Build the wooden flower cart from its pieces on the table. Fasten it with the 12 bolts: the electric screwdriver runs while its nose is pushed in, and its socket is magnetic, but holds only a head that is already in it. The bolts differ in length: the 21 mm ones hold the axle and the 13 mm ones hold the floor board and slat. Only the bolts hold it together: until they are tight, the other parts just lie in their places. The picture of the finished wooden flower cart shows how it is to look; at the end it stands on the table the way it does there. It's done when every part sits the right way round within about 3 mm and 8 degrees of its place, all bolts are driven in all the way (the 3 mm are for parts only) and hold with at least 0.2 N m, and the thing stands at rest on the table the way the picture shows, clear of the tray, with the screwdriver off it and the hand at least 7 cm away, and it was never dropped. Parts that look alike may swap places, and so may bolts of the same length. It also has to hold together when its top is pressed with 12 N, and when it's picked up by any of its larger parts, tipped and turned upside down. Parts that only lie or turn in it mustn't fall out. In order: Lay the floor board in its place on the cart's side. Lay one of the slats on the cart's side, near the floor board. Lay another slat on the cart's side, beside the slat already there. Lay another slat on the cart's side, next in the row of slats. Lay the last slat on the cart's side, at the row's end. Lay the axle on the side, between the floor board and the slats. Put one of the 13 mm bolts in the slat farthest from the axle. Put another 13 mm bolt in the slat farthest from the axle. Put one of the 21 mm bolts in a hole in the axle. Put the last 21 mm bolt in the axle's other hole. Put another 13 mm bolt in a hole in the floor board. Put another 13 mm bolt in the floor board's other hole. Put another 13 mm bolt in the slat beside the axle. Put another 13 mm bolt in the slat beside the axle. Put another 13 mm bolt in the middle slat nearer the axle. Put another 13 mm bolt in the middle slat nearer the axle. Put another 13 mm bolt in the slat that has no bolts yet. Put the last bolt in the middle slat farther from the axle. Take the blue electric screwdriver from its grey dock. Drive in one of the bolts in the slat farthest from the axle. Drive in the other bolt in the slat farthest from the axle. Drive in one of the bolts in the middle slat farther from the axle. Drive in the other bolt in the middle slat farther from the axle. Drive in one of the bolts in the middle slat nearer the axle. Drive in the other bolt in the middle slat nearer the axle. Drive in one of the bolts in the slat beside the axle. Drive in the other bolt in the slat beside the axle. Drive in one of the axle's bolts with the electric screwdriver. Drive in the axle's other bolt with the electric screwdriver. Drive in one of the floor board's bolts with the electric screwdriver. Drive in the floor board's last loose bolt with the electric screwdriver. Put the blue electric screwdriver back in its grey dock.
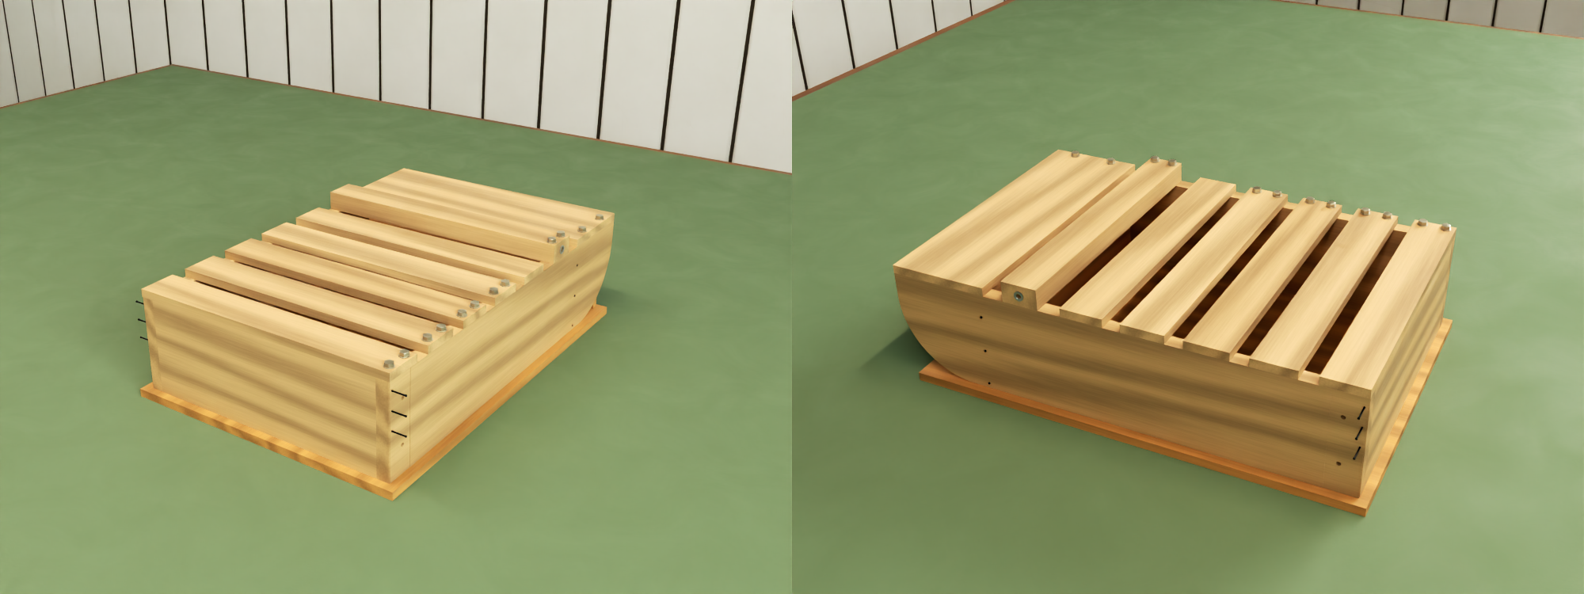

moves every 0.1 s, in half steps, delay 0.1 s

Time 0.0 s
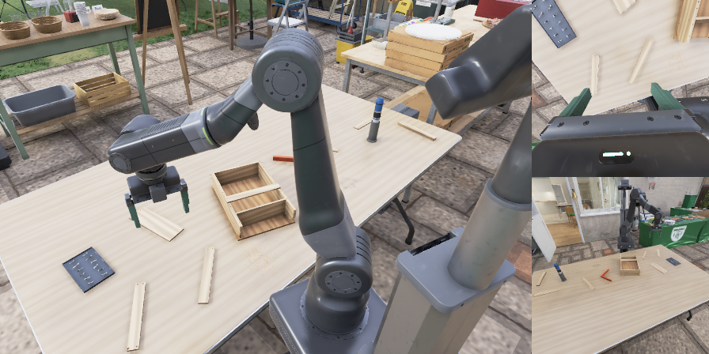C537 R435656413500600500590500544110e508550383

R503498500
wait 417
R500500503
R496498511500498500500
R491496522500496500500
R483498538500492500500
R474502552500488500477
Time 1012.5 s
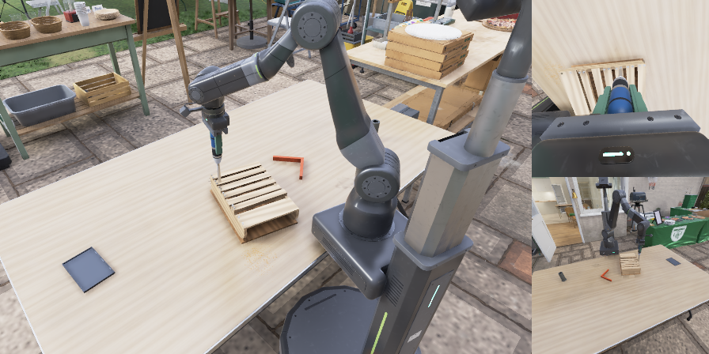C537 R459662498499600499456501590032e528552462

hold
hold
hold
hold
hold
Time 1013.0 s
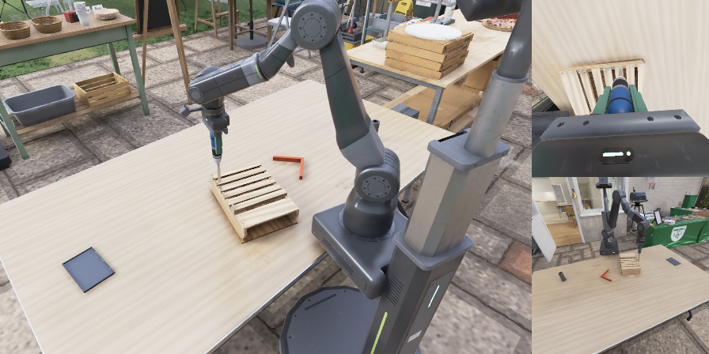C537 R459662498499600499456501590032e528552462

hold
hold
hold
hold
hold
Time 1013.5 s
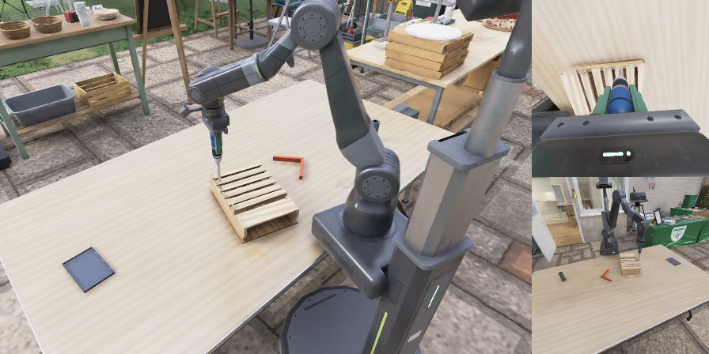C537 R459662498499600499456501590032e528552462

hold
hold
hold
hold
hold
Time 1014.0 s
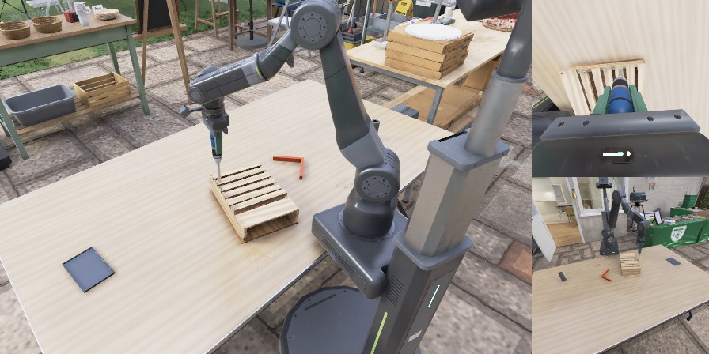C537 R459662498499600499456501590032e528552462

hold
hold
hold
hold
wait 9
R504496495
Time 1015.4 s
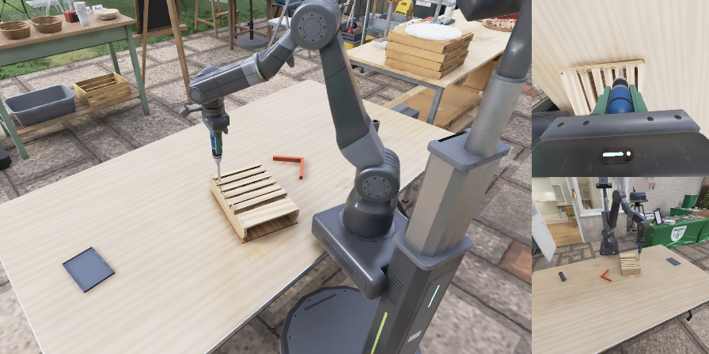C537 R459662498499600499456501590032e528552462

R504498489
R507500482
R508504481
R509508486
R508514494
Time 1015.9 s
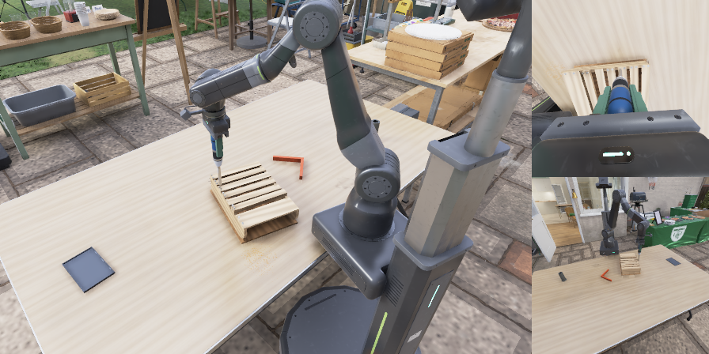C537 R460663495499600499456500590032e528552460

R504514499
R501510502
R501506502
R503504500
R503502500
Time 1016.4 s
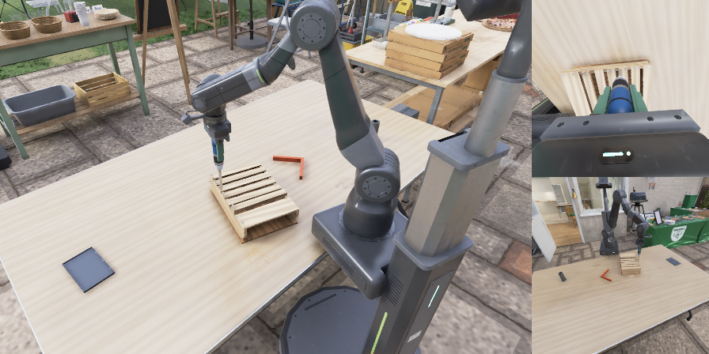C537 R460666495499600499456500590032e527553461

R503504498
R502504499
R503502500
R501500502
R501498502
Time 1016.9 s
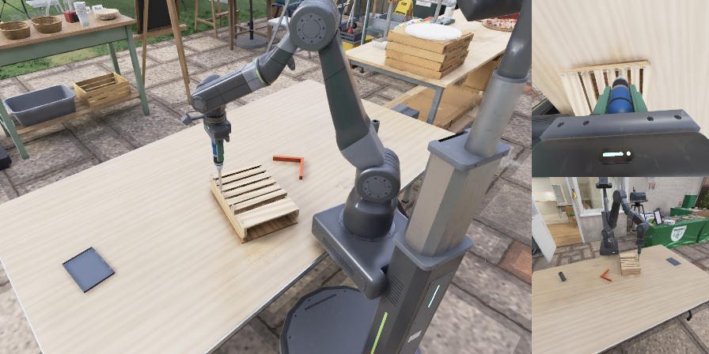C537 R460666495499600499456501590032e527553461

hold
R503502500
R504502499
hold
hold
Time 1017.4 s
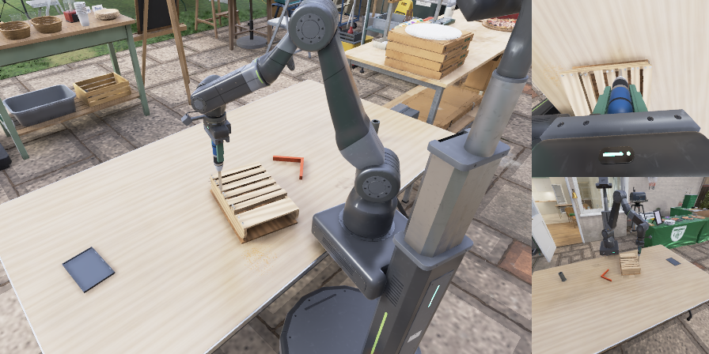C537 R460667495499600499456501590032e526553461

hold
hold
hold
hold
hold
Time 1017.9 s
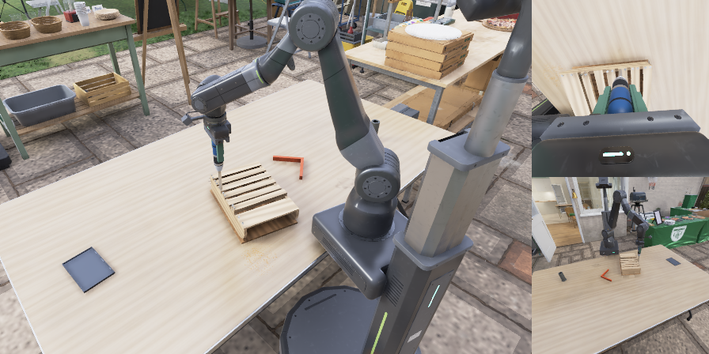C537 R460667495499600499456501590032e526553461

hold
hold
hold
hold
hold
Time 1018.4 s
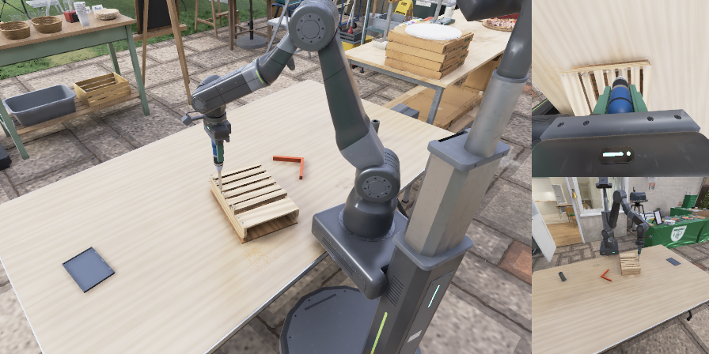C537 R460667495499600499456501590032e526553461

hold
hold
hold
hold
hold
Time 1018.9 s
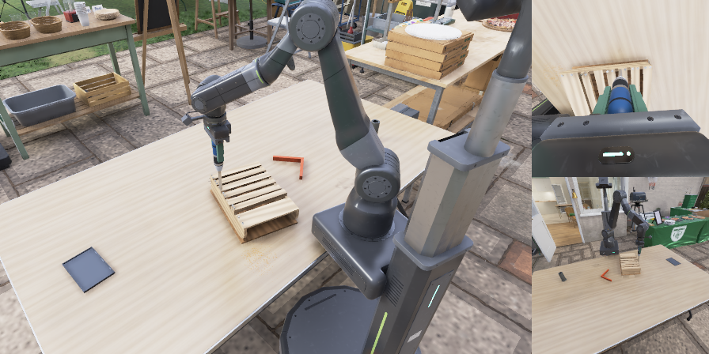C537 R460667495499600499456501590032e526553461

hold
hold
hold
hold
hold
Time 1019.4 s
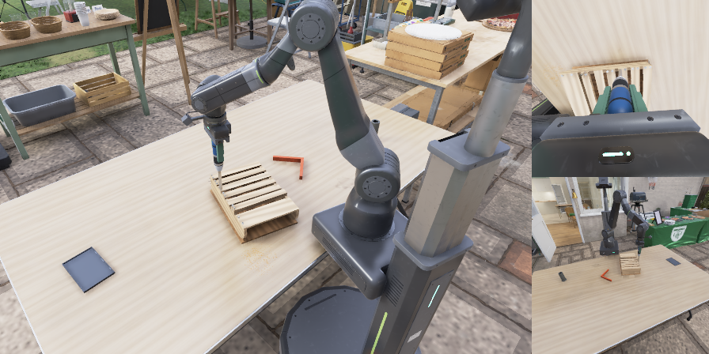C537 R460667495499600499456501590032e526553461

hold
hold
hold
hold
hold
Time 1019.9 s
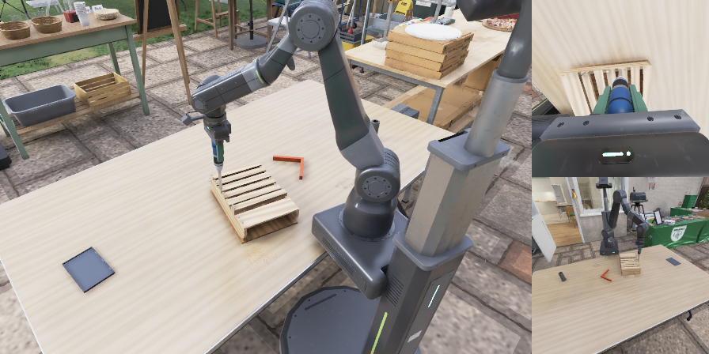C537 R460667495499600499456501590032e526553461

hold
hold
hold
R502502499
R502504499
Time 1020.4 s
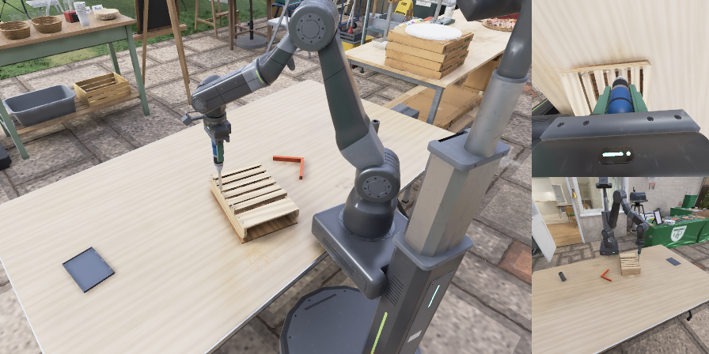C537 R460667495499600499456501590032e526553461

R502506499
hold
R503506500
hold
hold
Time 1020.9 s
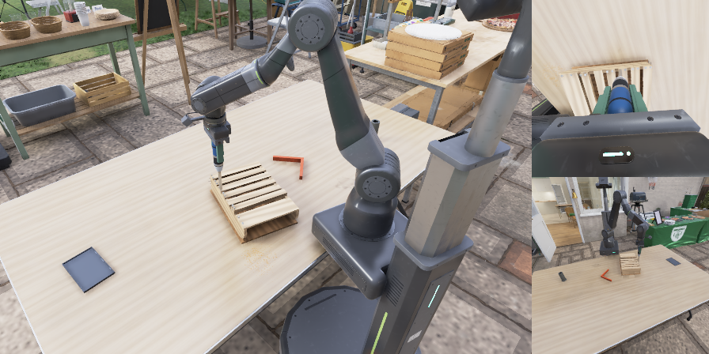C537 R460668495499600499456501590032e526553461

R503506500
hold
hold
R502506499
hold
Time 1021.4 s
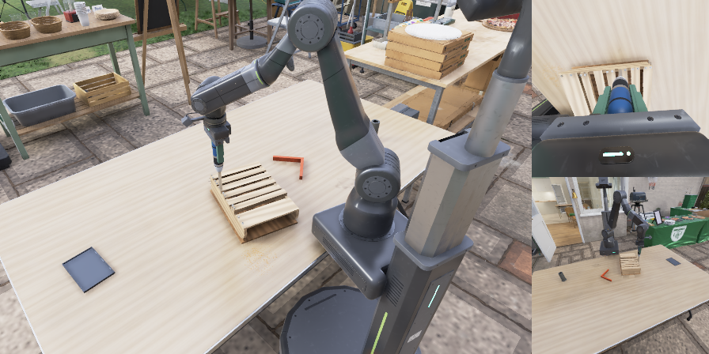C537 R460668495499600499456501590032e526553461

R503506500
R503506500
hold
hold
R503506500
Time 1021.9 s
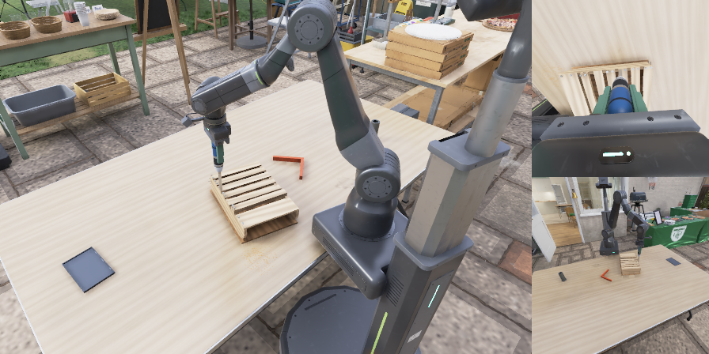C537 R460668495499600499456501590032e526553461

R503508500
hold
hold
hold
hold
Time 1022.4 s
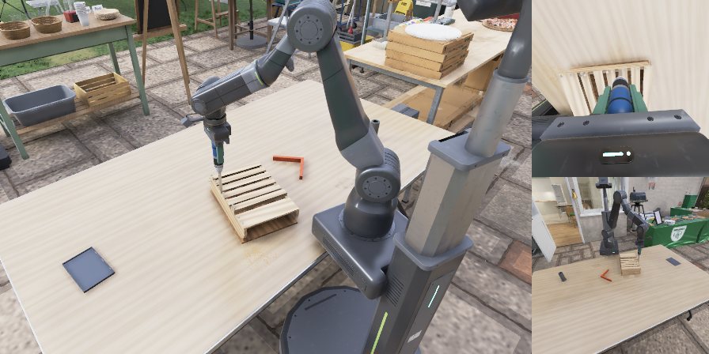C537 R460669495499600499456501590032e525554461

hold
hold
R502506499
R502508499
hold
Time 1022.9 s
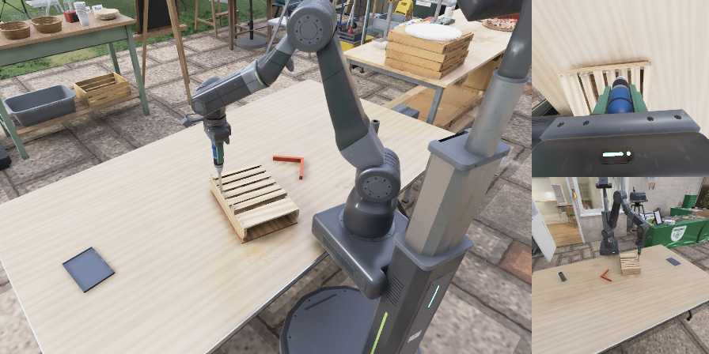C537 R460669495499600499456500590032e525554461

R503506500
hold
hold
hold
hold
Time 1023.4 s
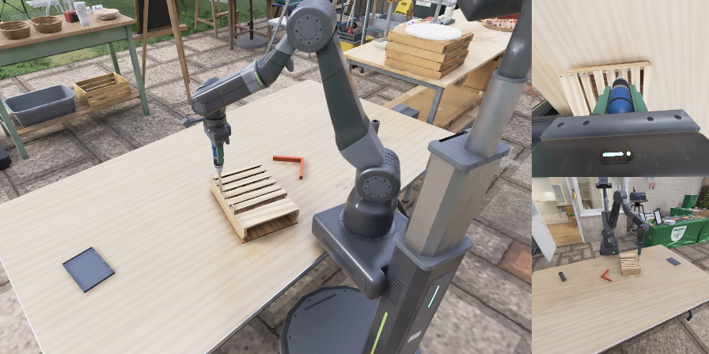C537 R460669495499600499456501590032e525554461

R503508500
hold
hold
hold
hold
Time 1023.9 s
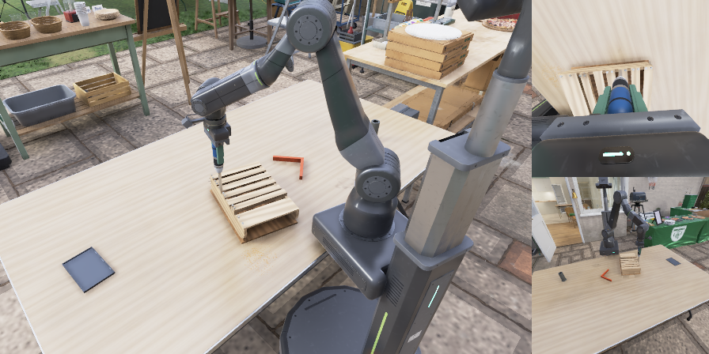C537 R460669495499600499456501590032e525554461

hold
hold
hold
hold
R503508500
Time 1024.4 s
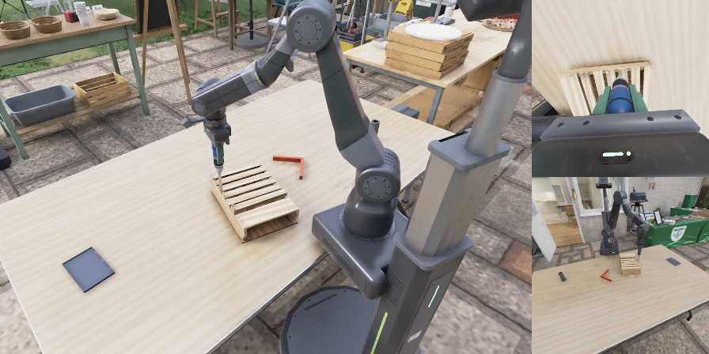C537 R460669495499600499456501590032e525554461

hold
R503506500
hold
hold
hold
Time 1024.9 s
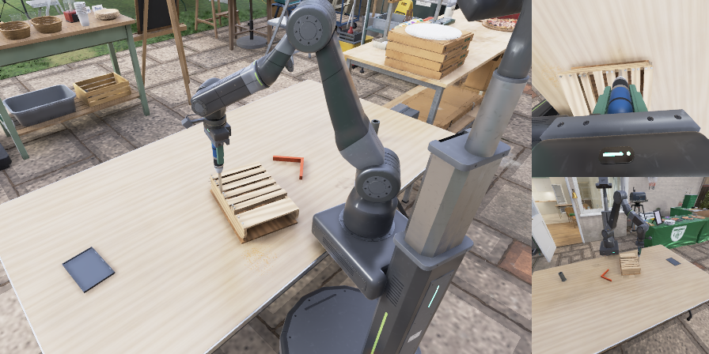C537 R460669495499600499456501590032e525554461

hold
R503508500
hold
hold
hold
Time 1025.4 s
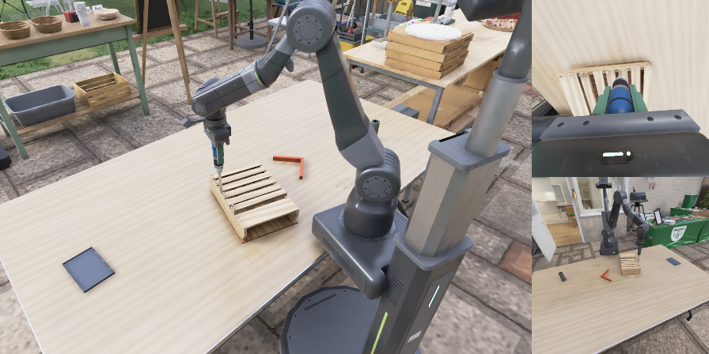C537 R460669495499600499456501590032e525554461

hold
hold
hold
hold
hold
hold
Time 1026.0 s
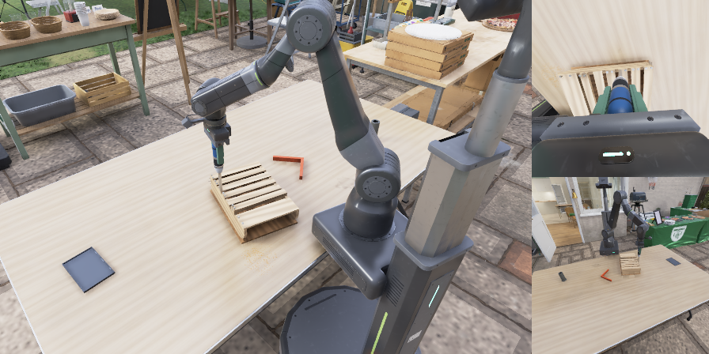C537 R460669495499600499456501590032e525554461

hold
hold
hold
hold
hold
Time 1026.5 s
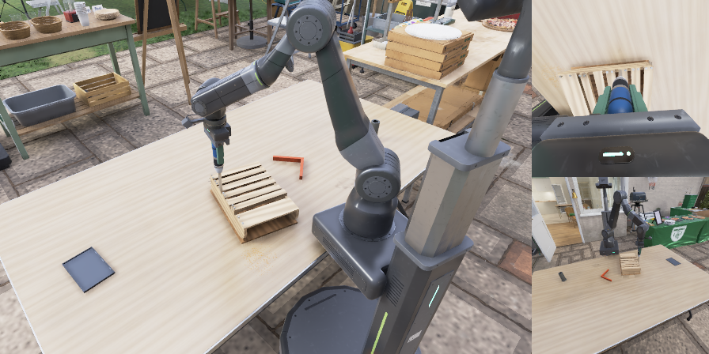C537 R460669495499600499456501590032e525554461

hold
hold
hold
hold
hold
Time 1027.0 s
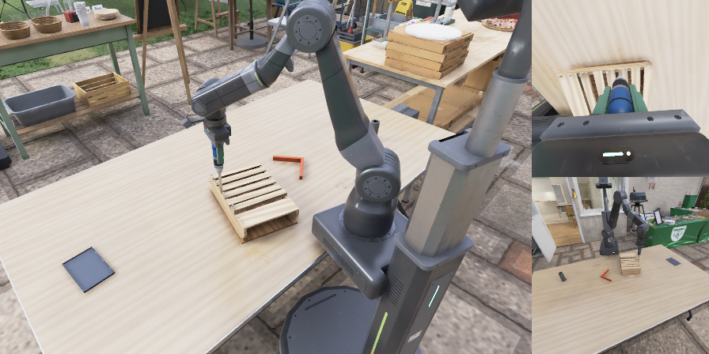C537 R460669495499600499456501590032e525554461

hold
hold
hold
hold
hold
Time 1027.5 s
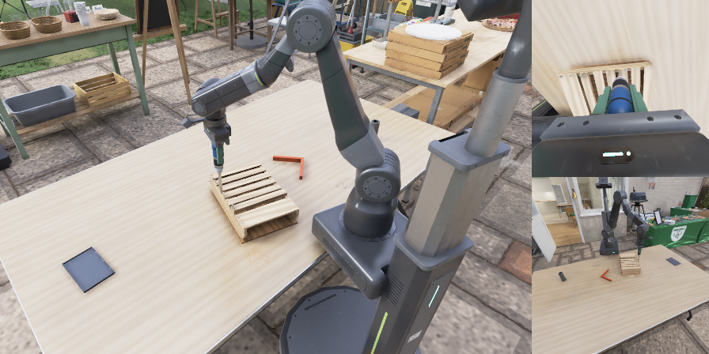C537 R460669495499600499456501590032e525554461

hold
hold
hold
hold
hold
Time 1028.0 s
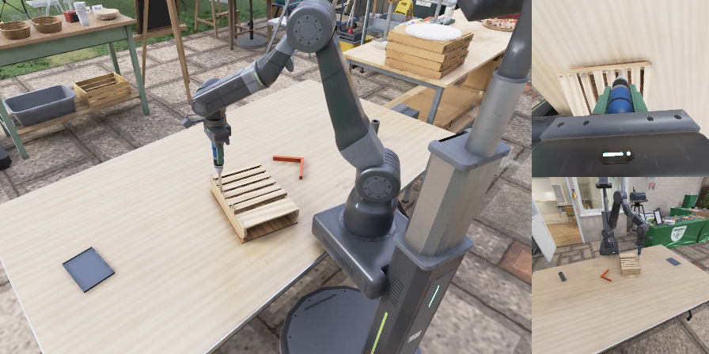C537 R460669495499600499456501590032e525554461

hold
hold
hold
hold
hold
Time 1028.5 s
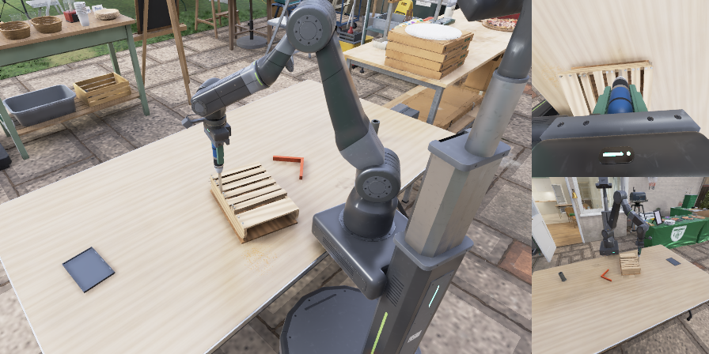C537 R460669495499600499456501590032e525554461

hold
hold
hold
hold
hold
hold
